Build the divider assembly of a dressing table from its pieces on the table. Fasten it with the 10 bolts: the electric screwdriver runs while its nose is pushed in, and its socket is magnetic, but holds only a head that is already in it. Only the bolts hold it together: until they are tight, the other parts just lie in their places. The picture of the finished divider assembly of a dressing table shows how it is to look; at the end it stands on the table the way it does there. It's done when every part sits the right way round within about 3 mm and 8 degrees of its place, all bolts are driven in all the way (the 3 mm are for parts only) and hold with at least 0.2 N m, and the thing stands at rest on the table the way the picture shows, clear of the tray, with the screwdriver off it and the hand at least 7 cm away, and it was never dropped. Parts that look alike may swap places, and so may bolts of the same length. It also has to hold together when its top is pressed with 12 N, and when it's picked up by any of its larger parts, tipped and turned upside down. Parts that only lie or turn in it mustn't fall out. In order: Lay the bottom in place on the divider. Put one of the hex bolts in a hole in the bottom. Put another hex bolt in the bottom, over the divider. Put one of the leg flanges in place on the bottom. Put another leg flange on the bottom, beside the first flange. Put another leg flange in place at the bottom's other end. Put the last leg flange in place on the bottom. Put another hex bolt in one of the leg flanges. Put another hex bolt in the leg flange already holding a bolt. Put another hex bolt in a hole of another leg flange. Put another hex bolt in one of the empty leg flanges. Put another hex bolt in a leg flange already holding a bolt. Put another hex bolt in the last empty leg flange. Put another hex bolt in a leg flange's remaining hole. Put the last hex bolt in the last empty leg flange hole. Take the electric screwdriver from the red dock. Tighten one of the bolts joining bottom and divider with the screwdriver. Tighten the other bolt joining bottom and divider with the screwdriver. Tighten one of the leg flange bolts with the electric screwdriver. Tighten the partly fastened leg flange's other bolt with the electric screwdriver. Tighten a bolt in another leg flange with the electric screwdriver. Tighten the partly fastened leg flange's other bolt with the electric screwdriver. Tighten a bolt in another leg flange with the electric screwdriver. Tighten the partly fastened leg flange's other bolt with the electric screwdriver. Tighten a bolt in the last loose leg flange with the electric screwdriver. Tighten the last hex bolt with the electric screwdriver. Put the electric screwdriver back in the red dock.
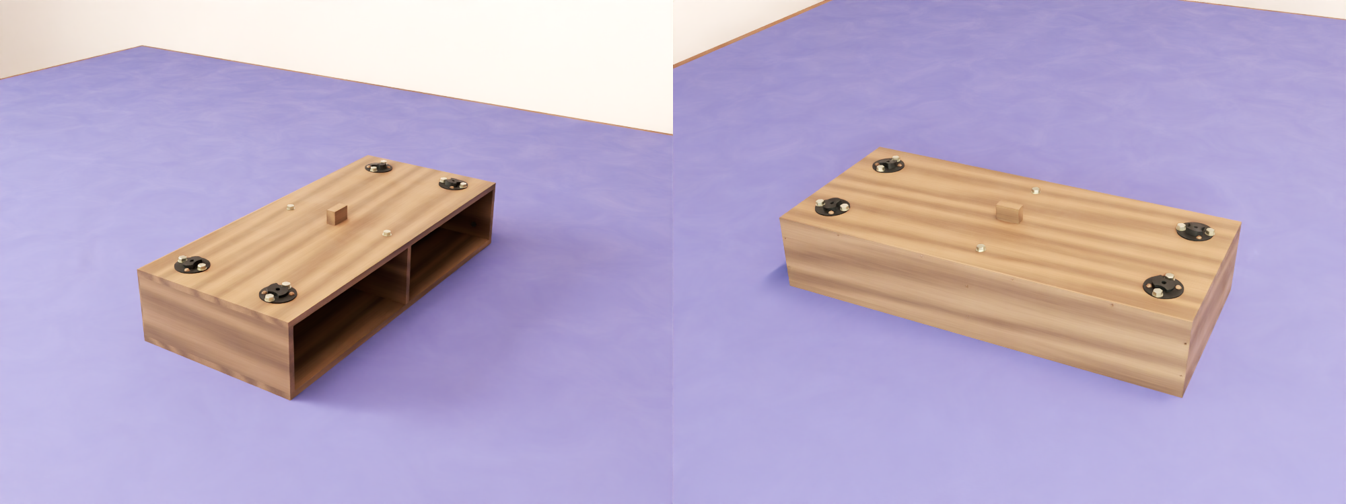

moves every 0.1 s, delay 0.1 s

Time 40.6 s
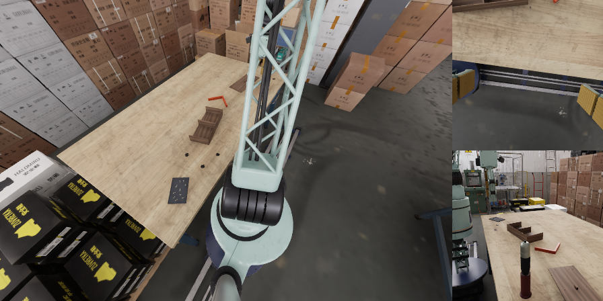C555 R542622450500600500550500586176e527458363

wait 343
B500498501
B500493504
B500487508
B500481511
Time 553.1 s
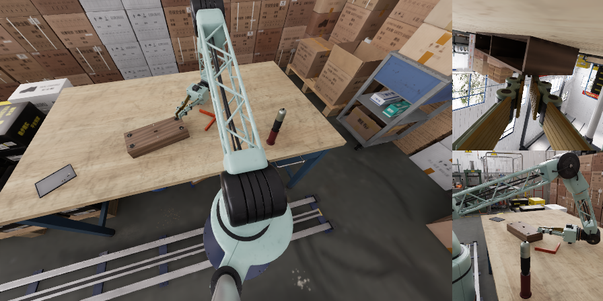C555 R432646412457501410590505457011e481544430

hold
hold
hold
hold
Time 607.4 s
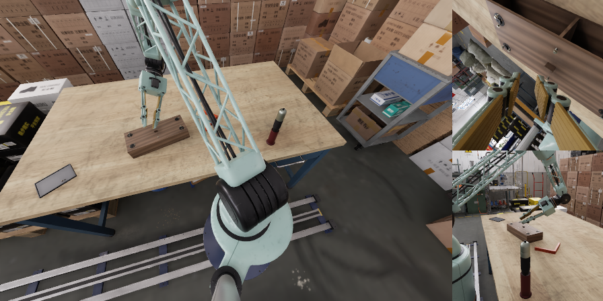C555 R401636381498552415574558534030e444503392

R474499470513473520500
R474500472512473520500
R472499474511472520500
R469500478511472519500
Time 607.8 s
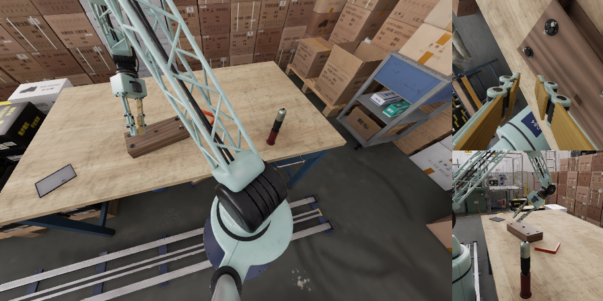C555 R391635370511566425540566564030e433492373

R466501480510471519500
R465501480509470519500
R465501481508470518500
R466501480508470518500
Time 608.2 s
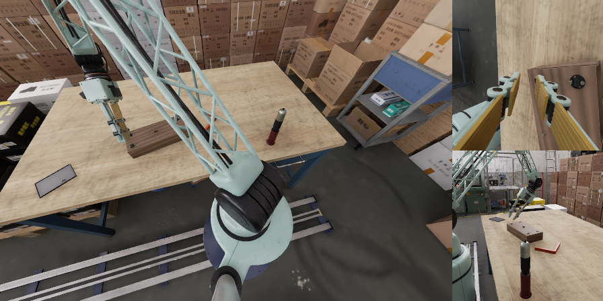C555 R377636361520579442489560579030e423485356

R466502481507470517500
R465502480507470517500
R464503480506469516500
R464503479506468516500
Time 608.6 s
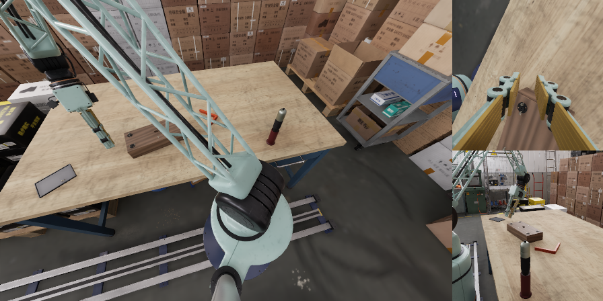C555 R360637352522590462437542565030e417481340

R464505480506468515500
R465504479506468514500
R463505480505467514500
R463505479505467513500
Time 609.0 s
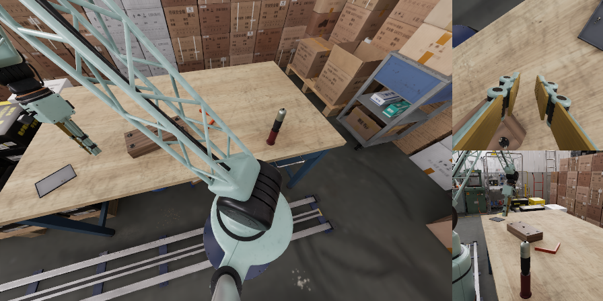C555 R345638343518596479407524527030e412479326

R462506479505467512500
R461507478505466512500
R461509478505466511500
R461510477506466511500
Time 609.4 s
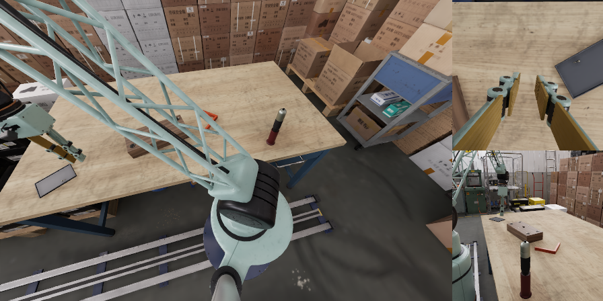C555 R328641334510599493403508478030e406480314

R461513477505470510500
R461515476504475508500
R466519480503483506500
R473520484501491504500
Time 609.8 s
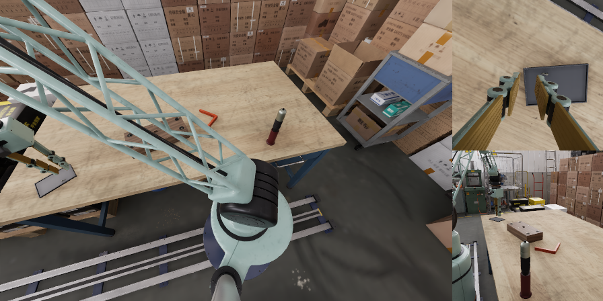C555 R311646324501600501420502440030e400484305

R483518491500498502500
R491515495499500501500
R498510498
hold
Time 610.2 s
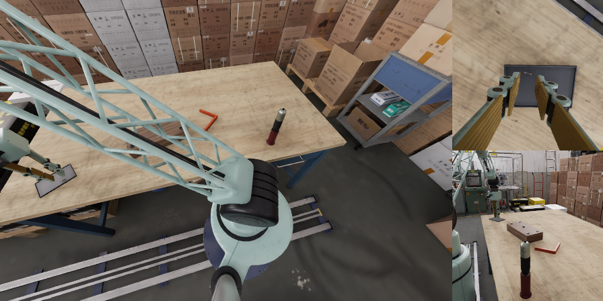C555 R305653320500600502423501436030e393491302

hold
hold
hold
hold
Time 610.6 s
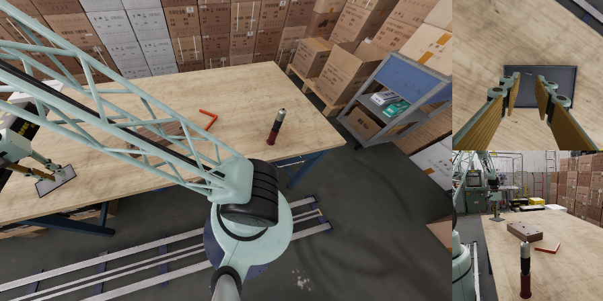C555 R305654320499600502423500437030e393491302

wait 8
R500500500500500500491
R500504500500501500500
R500508500500503500500
R500511500500503500500
R501510500500502500500
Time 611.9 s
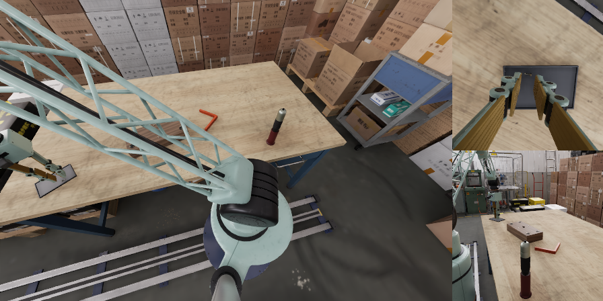C555 R305655320499600502421500438020e392491302

R501508501
R500506501500501500500
R499504500
R499504499
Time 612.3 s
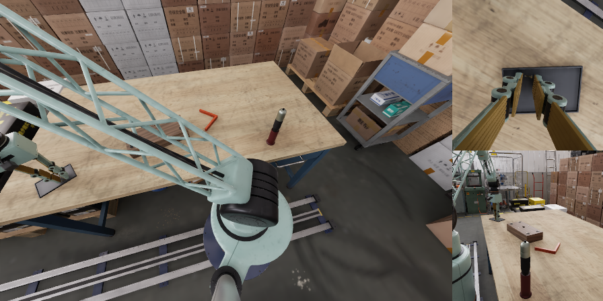C555 R305659320499600501420500440021e391493303

hold
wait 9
R500502500500500500490
hold
hold
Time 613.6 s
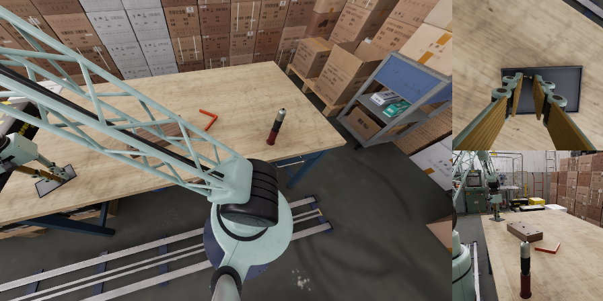C555 R305660320499600501420500440021e390494303

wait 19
R500501500
R499496500
R498490501
R497491503
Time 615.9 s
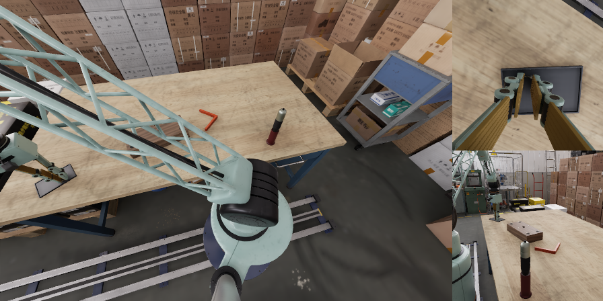C555 R305659320499600501420500440014e390494303

R497498506
R497505506
R499506503
R499505501501500501500
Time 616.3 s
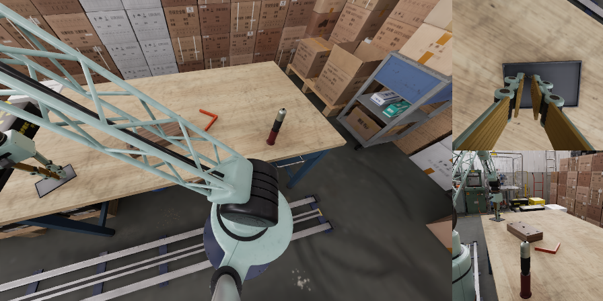C555 R304658322500600501420501440014e390494304

R500504500
R500502500
hold
hold
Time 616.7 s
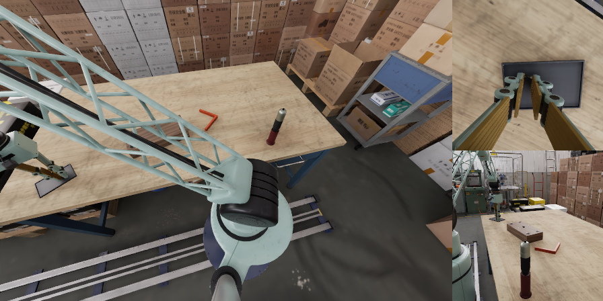C555 R303659322499600502420500440014e390494304

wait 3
R500501500500500500514
R500501500500500500506
hold
R500500500
hold
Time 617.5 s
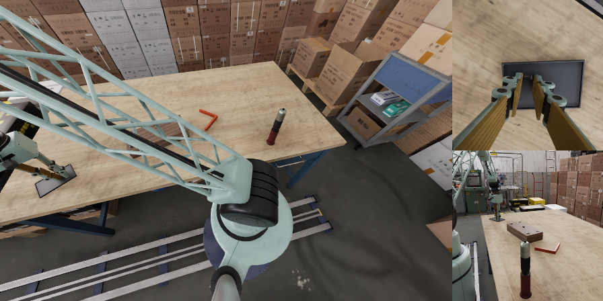C555 R303659323499600502420500440021e390495304

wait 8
R500500500500500500504
R500496499500502500500
R501490499500506500500
R501487499500514500500
R500490500500525500497
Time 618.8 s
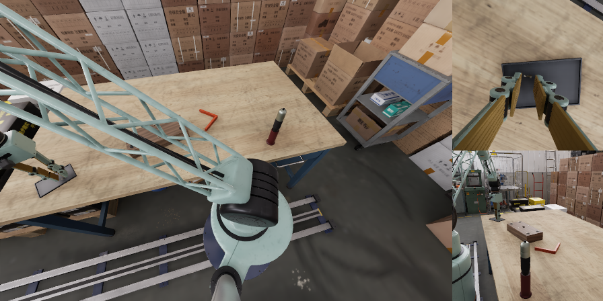C555 R304658322499600502418500443025e391493304

R500494500500533499500
R500495499500536499500
R499495499500537500500
R499496499500537500500
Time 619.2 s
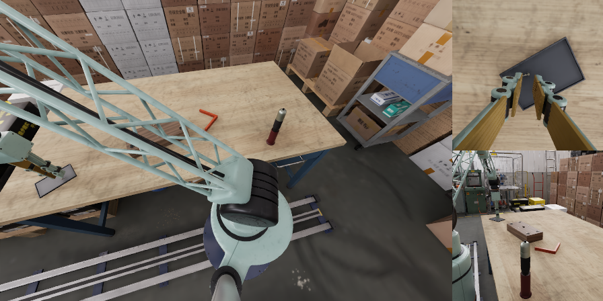C555 R304654322500600502400500491022e392492303

R500497499500537500500
R500498498500537500500
R500498498500537500500
R500498498500538500500
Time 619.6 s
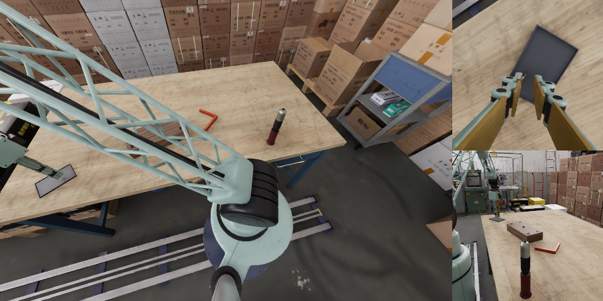C555 R304652322501600502411500545022e392492302

R500498499499537500500
R499497499499537500500
R499498499500537500500
R499499498500537500500
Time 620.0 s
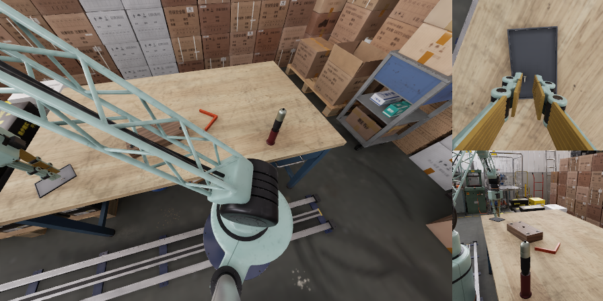C555 R304651321501600501448500585022e392492303

R499499499500537500500
R500499499500538500500
R500500498500537500500
R500500498500537500500
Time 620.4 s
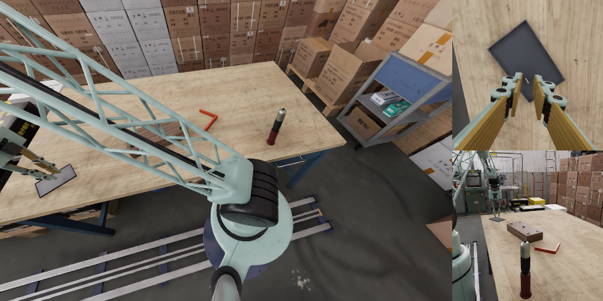C555 R304651320501600500501500600022e392492303

R499500499500537500500
R499500499499537500500
R499500498499537500500
R499500498500537500500
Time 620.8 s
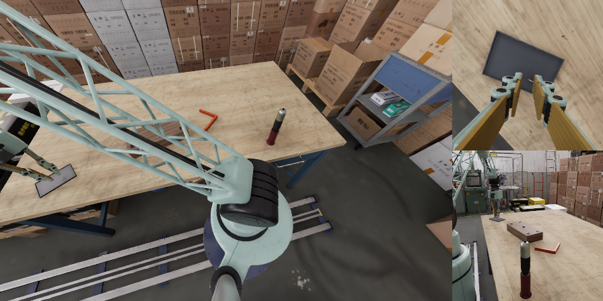C555 R304651319501600499553500585022e392492303

R499500498500537500500
R499502499500538500500
R500502499500538500500
R500501498500537500500
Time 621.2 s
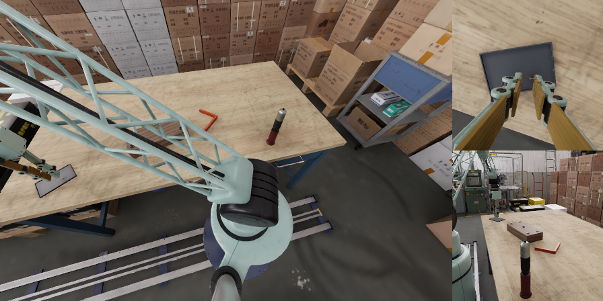C555 R303651318500600499590500543022e392492303

R499501499500537500500
R499501499500537500500
R499502499500537500500
R500502498500537500500
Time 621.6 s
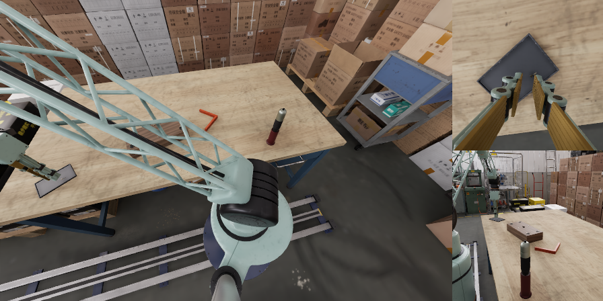C555 R303652318500600499599500490022e392492303

R500503499500537500500
R500503499500536501500
R500504499500532501500
R500504499500527500500
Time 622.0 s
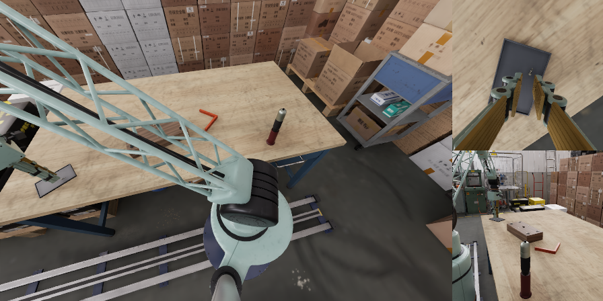C555 R302653317499600499583501445022e392492302

R500504500500520500500
R500502500500514500500
R500501500500507500500
hold
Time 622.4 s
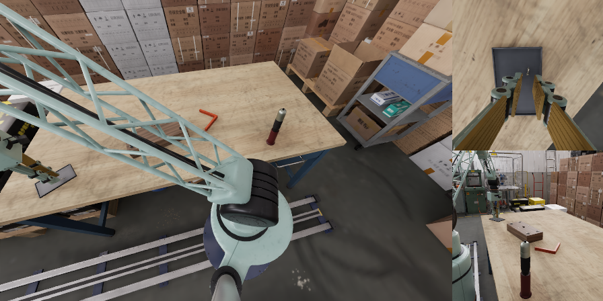C555 R302654317498600500560501420022e391492302

R500500501500500500500
hold
hold
hold
hold
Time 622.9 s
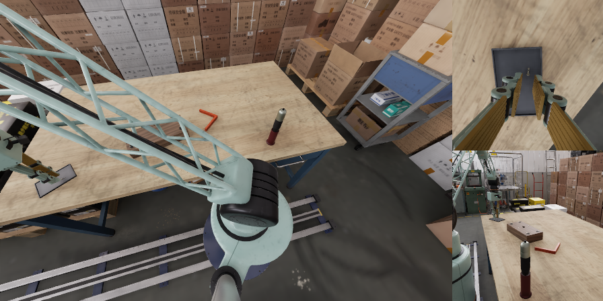C555 R302655317498600500560501420022e391492302

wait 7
R500500500500500500489
R499504500
R499508500500499500500
R499510500
R500508500500499500500
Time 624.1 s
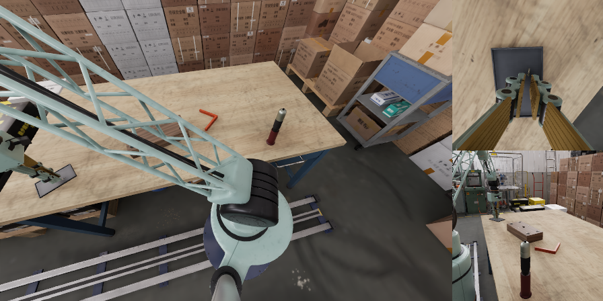C555 R302657317499600500561500421011e390493302

R500506500
R500506500
R500504499
R500504499
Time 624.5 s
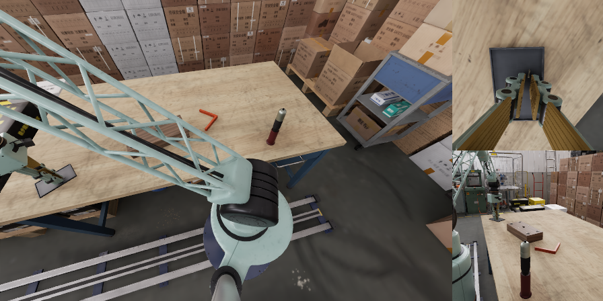C555 R302660317499600500561500421011e389495303

hold
hold
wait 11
R501501501
hold
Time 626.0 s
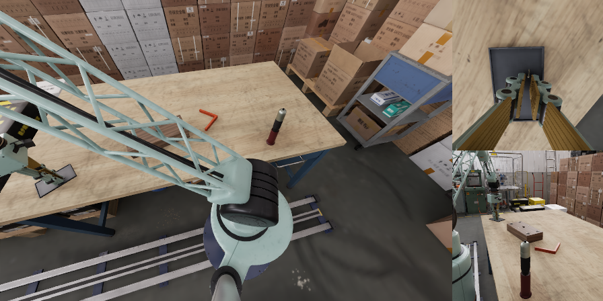C555 R302660317499600500561501421011e389496303

hold
hold
R501502500
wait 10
R500502501500500500495
R500502501500500500495
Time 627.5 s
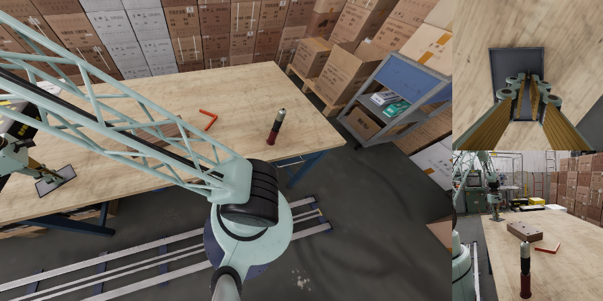C555 R302660317498600500561501421011e389495303

R500502500500500500495
R500502500500500500493
hold
hold
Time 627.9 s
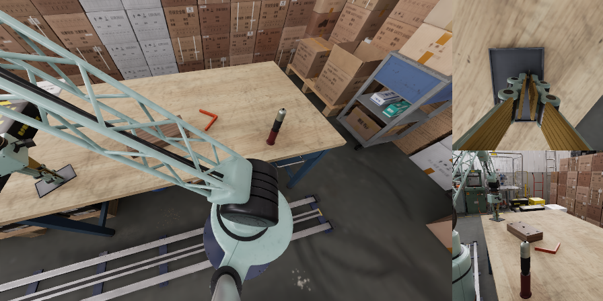C555 R302660317498600500561501421006e389495303

hold
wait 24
R500500500500499500500
R500493500500498500500
R502484501501495499500
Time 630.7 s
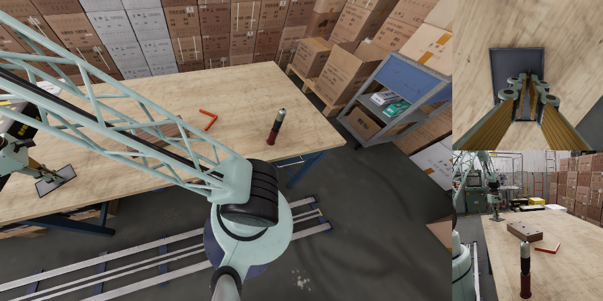C555 R302660317499600500562501421006e389495303

R509475507502485497500
R518471515503475494500
R530474522503471491500
R537478526503471488500
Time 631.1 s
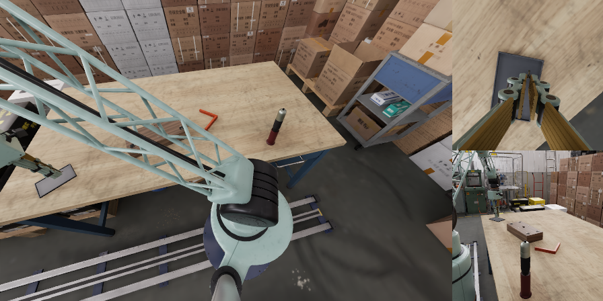C555 R307649321502600503580500440006e393490302

R541484529502472487500
R541486531501474485500
R543488531501476484500
R544490530500477484500
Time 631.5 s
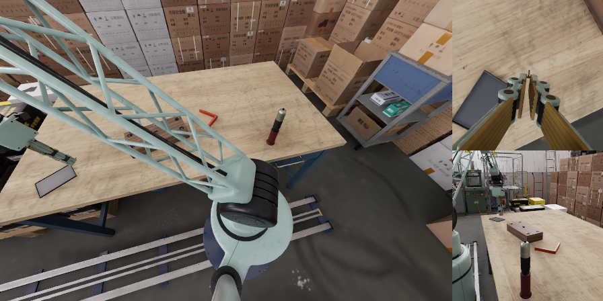C555 R324642334516598508596486476006e399485306

R544492531499478484500
R543493533498478483500
R542495532497479482500
R542497531496480482500
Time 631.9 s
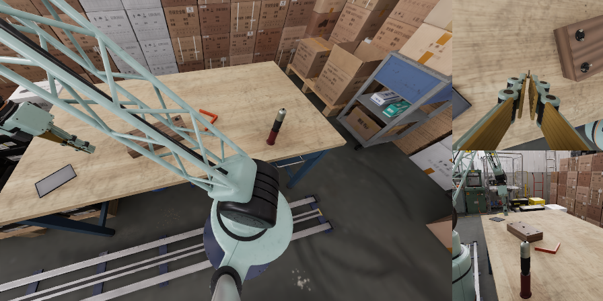C555 R343639347532594513594467509006e402483311

R542498530495481482500
R543498531495481482500
R544498531493482481500
R545497531492483480500
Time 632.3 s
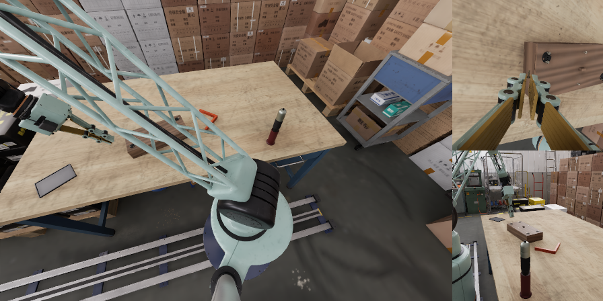C555 R361637360549586516577449538006e402485317

R544497532491484480500
R543497531490484480500
R543499531489485480500
R544500530487485479500
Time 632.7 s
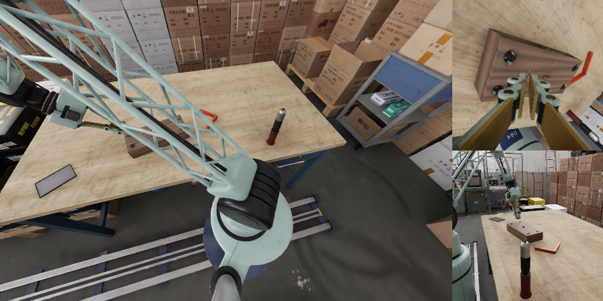C555 R379636373565574517551441562006e401490326

R545501530486486479500
R545501529485487478500
R544502529483488477500
R543504529481489477500
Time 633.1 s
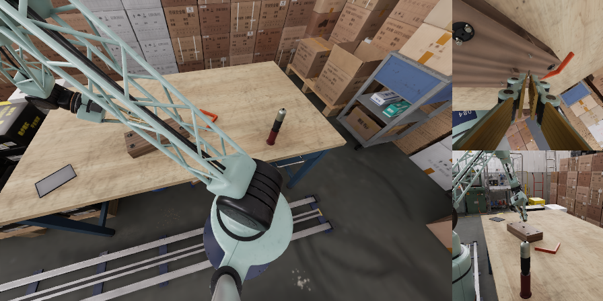C555 R395636384579560516525445580006e398497336

R543506531479490476500
R542507531478490476500
R536509527478491477500
R529509520480491479500
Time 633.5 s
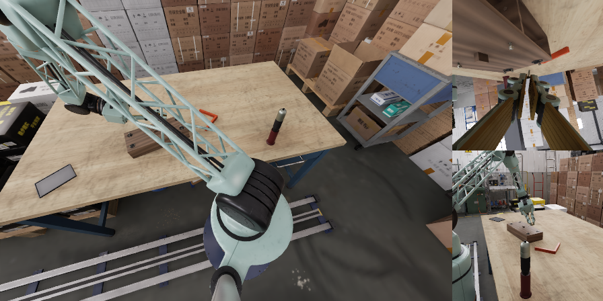C555 R415638398593535513496474597006e395511350

R518510513484492483500
R509510507488494487500
R502509503493496492500
R500507502
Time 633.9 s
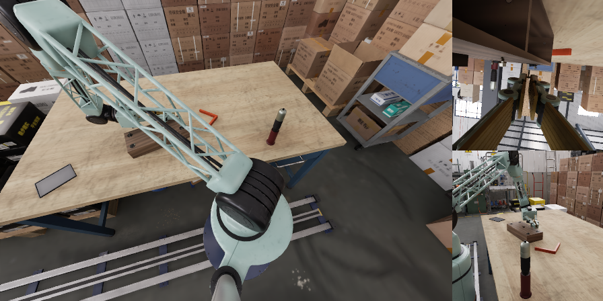C555 R422642403597517515485498599006e391525358

hold
hold
hold
hold
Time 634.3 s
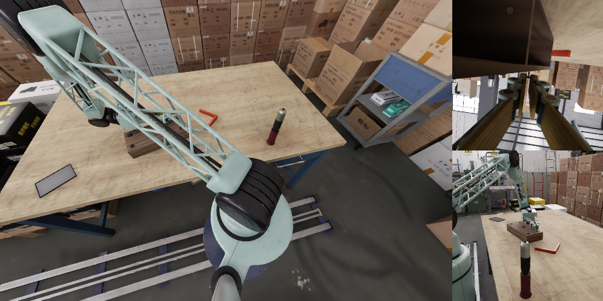C555 R422643404597515517483499599006e389529358

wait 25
R499501500
R498502500
R498502500
hold
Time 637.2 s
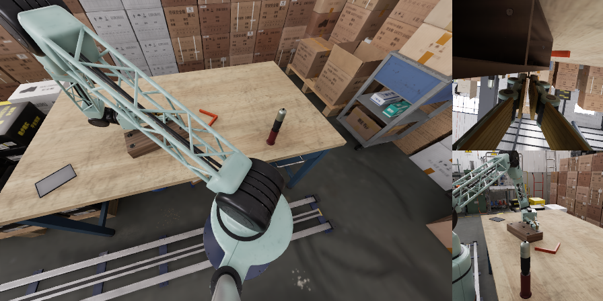C555 R421644404597516516483499599006e389529358

R500501500
hold
R500502501
hold
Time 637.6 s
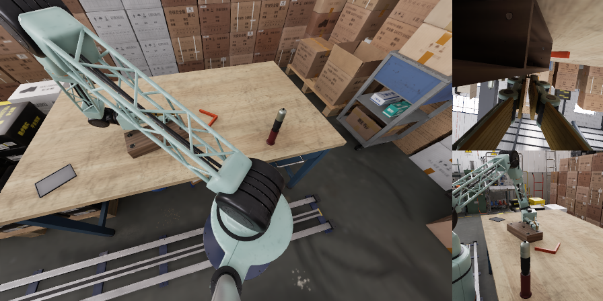C555 R421644404597516517483499599006e389529358

R499502500
R499502500
R500502500
hold
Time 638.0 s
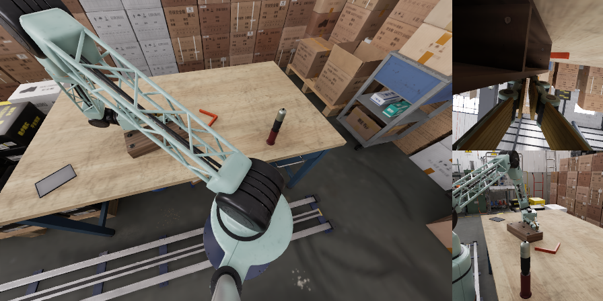C555 R421645404597516517483499599006e388530359

R500501500
hold
hold
hold
